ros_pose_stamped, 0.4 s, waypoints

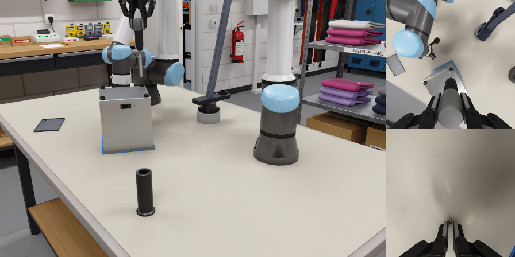R 314 -212 786, 8 -5 -100, 23 97 -3, 8. L 298 -42 1182, 2 0 -100, -60 80 -1, 34. Camera 964 1124 1275, -58 -74 -35, -79 62 0
right_pose: {position: {x: 0.3136, y: -0.2122, z: 0.7864}, orientation: {x: 0.113, y: 0.992, z: -0.018, w: 0.043}}
right_gripper: {position: 0.0079}
left_pose: {position: {x: 0.2976, y: -0.0418, z: 1.1822}, orientation: {x: -0.314, y: 0.950, z: -0.001, w: 0.009}}
left_gripper: {position: 0.0337}

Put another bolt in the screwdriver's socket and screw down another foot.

right_pose: {position: {x: 0.3134, y: -0.2125, z: 0.7845}, orientation: {x: 0.113, y: 0.992, z: -0.023, w: 0.044}}
right_gripper: {position: 0.0129}
left_pose: {position: {x: 0.2977, y: -0.0418, z: 1.1830}, orientation: {x: -0.314, y: 0.950, z: -0.001, w: 0.009}}
left_gripper: {position: 0.0242}
